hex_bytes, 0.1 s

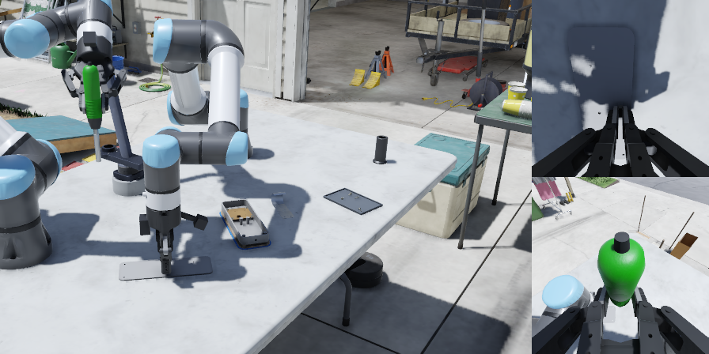R -346 356 1196, 14 60 -79, -98 -1 -18, 31. L -211 727 1178, 0 100 0, 18 0 -98, 5. Camera 758, 1 40 92, 100 -2 0

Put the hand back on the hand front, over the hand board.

800800800800800800BEF8137E47B77E67FB7E3FFF
